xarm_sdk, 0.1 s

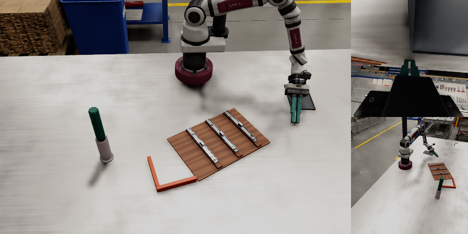R 322 364 774, 81 -15 -57, 17 98 0, 6. Camera 1082 -115 1591, -70 2 -72, 3 100 0
arm.set_servo_cartesian([322.5, 363.7, 773.9, -179.5, 55.3, 170.3])
arm.set_gripper_position(64)

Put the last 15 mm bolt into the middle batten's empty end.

arm.set_servo_cartesian([322.5, 363.6, 775.3, -179.5, 55.2, 170.3])
arm.set_gripper_position(0)
